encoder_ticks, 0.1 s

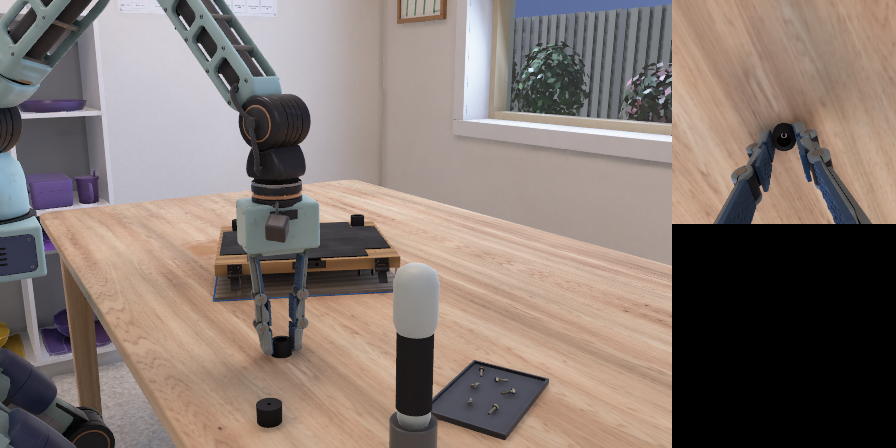R joints 38 41 -19 100 18 43 35, 347 -398 28, 0 0 -100, -98 17 0, 26. Torso joints 279. Base. Camera 5 -1142 375, 48 84 -24, 87 -50 -1
2475,2514,1835,3181,2255,2535,2442,26,279,0,0,2048

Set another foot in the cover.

2469,2498,1829,3181,2250,2551,2447,0,279,0,0,2048
